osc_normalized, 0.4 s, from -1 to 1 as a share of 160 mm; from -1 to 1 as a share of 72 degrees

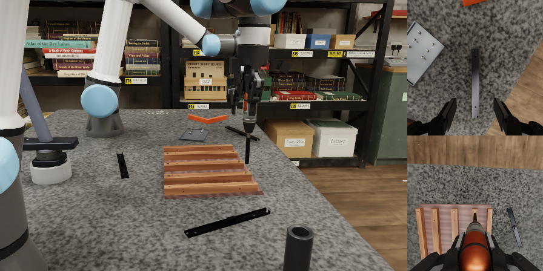R 526 -68 211, 0 -1 -100, 4 -100 1, 34. L 602 367 105, 0 -1 -100, 90 44 -1, 63. Camera 337 -841 379, 9 95 -30, 100 -9 1

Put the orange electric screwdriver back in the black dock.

[-0.006, -0.303, 0.256, 0.000, 0.000, 0.000, 0.42, 0.000, 0.000, 0.000, 0.000, 0.000, 0.000, -0.47]
